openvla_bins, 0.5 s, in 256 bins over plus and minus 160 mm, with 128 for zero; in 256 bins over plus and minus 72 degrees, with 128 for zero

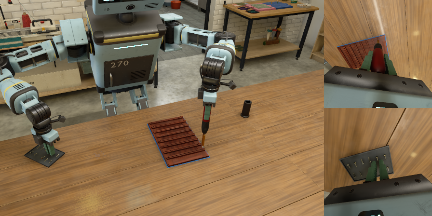R -487 190 1152, -1 82 57, 87 29 -40, 9. L 184 25 1080, -1 82 57, -15 56 -81, 30. Base. Camera 1604, 1 -82 -57

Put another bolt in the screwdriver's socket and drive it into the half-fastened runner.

128 128 128 128 128 128 22 127 130 129 128 128 128 1 128 128 128
